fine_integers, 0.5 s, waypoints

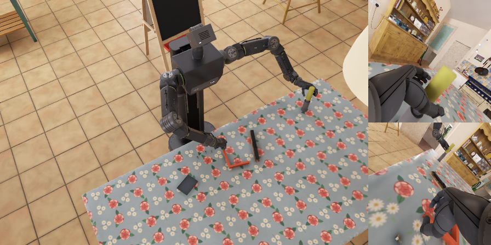R 408 -57 806, 1 5 -100, 14 99 5, 12, tips 14 22 91, 15 56 91, 5 37 62, -8 34 55, -18 32 50. L 426 634 913, 87 -45 -19, -46 -89 -5, 66, tips 13 0 104, 18 -78 105, 3 -79 105, -10 -79 102, -23 -80 90. Base. Camera 1294 -691 2513, -55 25 -80, 49 87 -6
40808,-5750,80621,2225,31252,828,1189,1447,2207,9075,1477,5648,9131,526,3666,6242,-831,3415,5532,-1755,3244,4974,42566,63391,91302,21634,-5742,17991,6610,1284,18,10437,1779,-7840,10532,350,-7864,10486,-1045,-7901,10231,-2312,-7989,8979,0,0,0

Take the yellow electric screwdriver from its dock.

40768,-5736,80642,2222,31251,835,1231,1452,2134,9083,1479,5653,9128,525,3667,6252,-832,3418,5545,-1714,3241,4903,46485,61343,91286,21633,-5741,17998,6621,1289,16,10438,1791,-7864,10485,353,-7877,10473,-1040,-7953,10225,-2298,-8016,9025,-2,2,3
